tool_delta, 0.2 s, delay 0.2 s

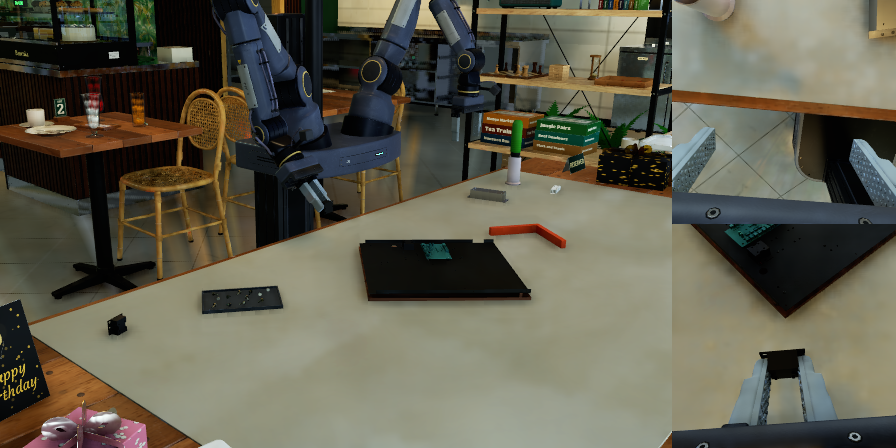R -28 458 1601, 58 71 -40, -57 0 -82, 22. L 403 393 2168, 0 100 0, -66 0 -75, 110. Base. Camera 546, 0 30 95, 100 -1 0

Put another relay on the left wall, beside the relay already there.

R500498498500500500478 L499498500500500501500 B509486500
